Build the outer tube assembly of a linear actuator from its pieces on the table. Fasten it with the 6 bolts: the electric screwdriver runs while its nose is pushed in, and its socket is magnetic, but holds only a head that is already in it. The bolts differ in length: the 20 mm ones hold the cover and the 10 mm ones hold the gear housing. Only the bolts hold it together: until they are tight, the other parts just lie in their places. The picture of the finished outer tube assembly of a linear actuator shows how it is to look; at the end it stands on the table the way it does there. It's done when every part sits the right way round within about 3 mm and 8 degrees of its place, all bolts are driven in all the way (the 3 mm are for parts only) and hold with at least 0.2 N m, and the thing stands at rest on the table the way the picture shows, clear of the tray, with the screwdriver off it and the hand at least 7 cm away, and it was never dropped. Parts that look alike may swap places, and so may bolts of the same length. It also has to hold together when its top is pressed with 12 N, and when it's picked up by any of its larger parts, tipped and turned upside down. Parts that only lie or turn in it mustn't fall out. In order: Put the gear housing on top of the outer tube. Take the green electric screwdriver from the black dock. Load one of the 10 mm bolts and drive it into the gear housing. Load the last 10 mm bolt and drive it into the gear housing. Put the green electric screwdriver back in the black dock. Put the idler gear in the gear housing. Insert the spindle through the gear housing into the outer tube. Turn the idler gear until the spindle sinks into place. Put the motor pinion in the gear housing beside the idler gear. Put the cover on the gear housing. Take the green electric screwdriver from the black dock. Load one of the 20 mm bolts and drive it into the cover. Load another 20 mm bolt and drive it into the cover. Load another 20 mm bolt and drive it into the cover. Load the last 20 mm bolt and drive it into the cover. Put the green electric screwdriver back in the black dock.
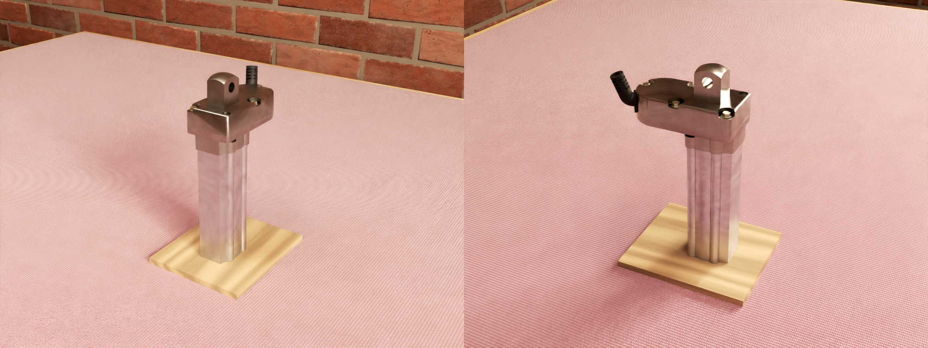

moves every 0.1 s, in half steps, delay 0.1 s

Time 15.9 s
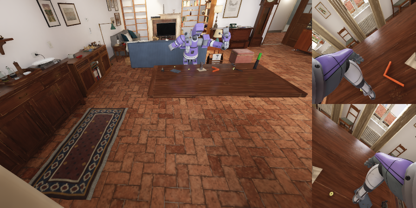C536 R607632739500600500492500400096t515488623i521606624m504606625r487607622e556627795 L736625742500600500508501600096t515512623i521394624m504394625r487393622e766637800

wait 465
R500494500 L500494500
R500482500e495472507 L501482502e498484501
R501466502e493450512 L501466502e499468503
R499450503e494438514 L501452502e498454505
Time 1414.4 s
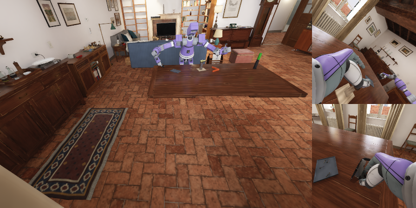C536 R512681745545589501502500400007t515533624i515564625m507545563r490543556e514638836 L700639737407513535535501593024t515480624i515426625m506456575r490460566e745658813

hold
hold
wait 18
Rt500512497
hold
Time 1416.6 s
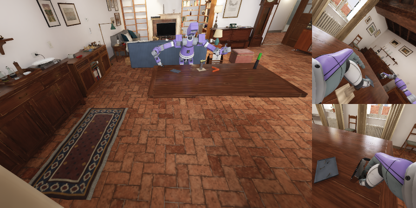C536 R512681745545589501502500400007t515533624i515564625m507545563r490543556e514638836 L700639737407513535535501594024t515480624i515426625m506456575r490460566e745658813

hold
hold
Rt501512496
hold
hold
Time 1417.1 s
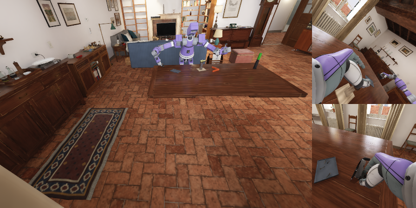C536 R512681745545589501502500400007t515533624i515564625m507545563r490543556e514638836 L700639737407513535535501594024t515480624i515426625m506456575r490460566e745658813

hold
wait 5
Rt502512496
hold
hold
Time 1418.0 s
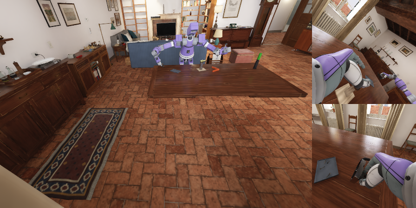C536 R512681745545589501502500400007t515533624i515564625m507545563r490543556e514638836 L700639737407513535535501594024t515480624i515426625m506456575r490460566e745658813

Rt501512497
hold
hold
hold
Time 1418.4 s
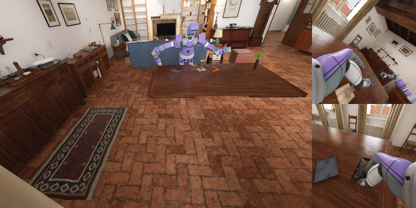C536 R512681745545589501502500400007t515533624i515564625m507545563r490543556e514638836 L700639737407513535535501594024t515480624i515426625m506456575r490460566e745658813

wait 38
Ri502487496
hold
hold
hold
hold
hold
hold
hold
hold
hold
hold
hold
hold
hold
hold
hold
hold
hold
hold
hold
Rt502512496
hold
hold
hold
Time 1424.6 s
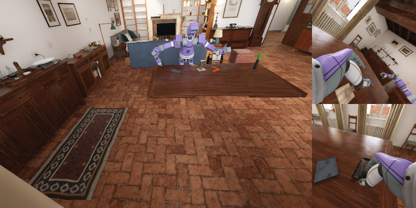C536 R512681745545589501502500400007t516533624i515564625m507545563r490543556e514638836 L700639737407513535535501594024t515480624i515426625m506456575r490460566e745658813

hold
hold
Rt501512497
hold
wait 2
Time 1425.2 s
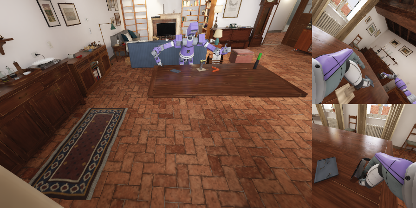C536 R512681745545589501502500400007t516533624i515564625m507545563r490543556e514638836 L700639737407513535535501594024t515480624i515426625m506456575r490460566e745658813

hold
R509498500496496502500
R522494500492494506500e495488516
R538490499485490510500
R552486501479486512500
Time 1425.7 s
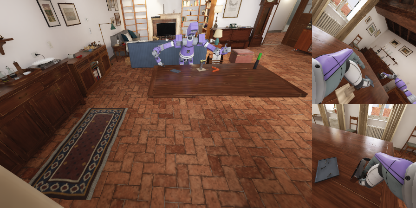C536 R514680744543590500505498400007t516533624i515564625m507545563r490543556e514637838 L700639737407513535535501594024t515480624i515426625m506456575r490460566e745658813

R565486501476482514500t500512496
R569482499473480518500
R572482500473480518500
R572482500472480516500
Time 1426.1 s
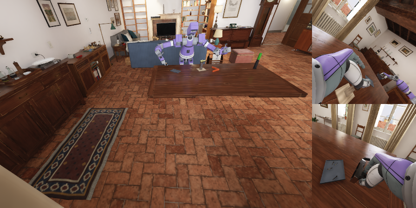C536 R526678744534594489518482403007t515533624i515564625m507545563r490543556e512633845 L700639737407513535535501593024t515480624i515426625m506456575r490460566e745658813

R571484499472480516500
R572484500472480516500
R570482501473480518500t502512496
R572482500473480518500
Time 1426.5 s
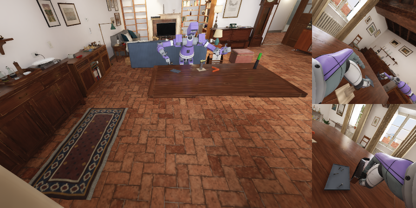C536 R541674744524593474535466413007t515533624i515564625m507545563r490543556e511631850 L700639737407513535535501593024t515480624i515426625m506456575r490460566e745658813

R571484499472480516500
R572484498472478516500
R571484499473480518500t501512497
R571484499471480519500
